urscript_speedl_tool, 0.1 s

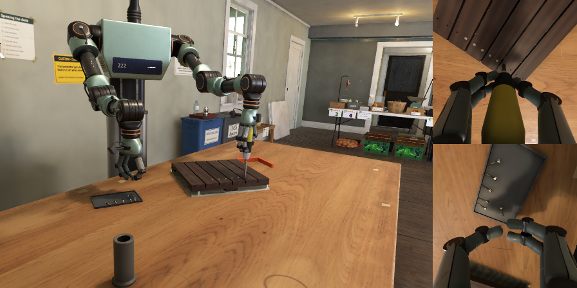R -269 353 985, 0 100 0, -83 0 56, 5, tips 0 -12 129, 12 10 130, -12 10 130. L 127 249 1114, -2 100 2, 57 0 82, 23, tips 0 20 145, 12 -18 146, -12 -21 146. Base. Camera 1168, 1 21 98, 100 -5 0

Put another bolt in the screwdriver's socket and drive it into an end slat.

speedl(in_tool([0.000, 0.000, 0.000, 0.00, 0.00, 0.00]), a=5) # right
rq_move(245) # right
set_thumb([0.000, 0.000, 0.000]) # right
set_index([0.000, 0.000, 0.000]) # right
set_middle([0.000, 0.000, 0.000]) # right
speedl(in_tool([0.000, 0.000, 0.000, 0.00, 0.00, 0.00]), a=5) # left
rq_move(238) # left
set_thumb([0.000, 0.000, 0.000]) # left
set_index([0.000, 0.000, 0.000]) # left
set_middle([0.000, 0.000, 0.000]) # left
set_base([0.000, 0.000, 0.00])
